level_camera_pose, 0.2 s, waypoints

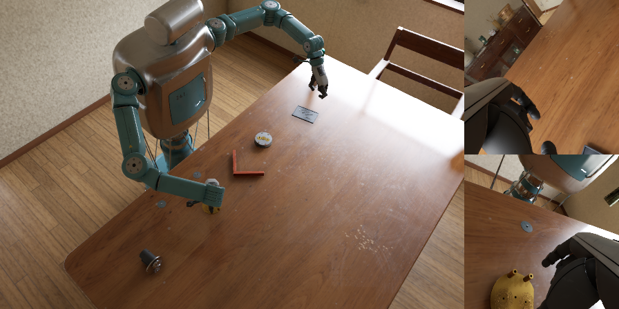R -72 1211 721, 0 100 0, -3 0 100, 59, tips 15 -4 125, 15 97 126, 6 44 74. L 391 1098 1202, 0 100 0, -48 0 87, 22, tips 17 -21 106, 17 -73 108, 6 -43 74. Base. Camera 2031, 1 79 61, 100 -1 0
R482803430500600500497500600059t500500500i500500500m500500500 L598775551500600500452500587022t500500500i500500500m500500500 B500500500

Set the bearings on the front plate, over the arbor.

R482804430500600500497500600059t500501500 Lt500501500
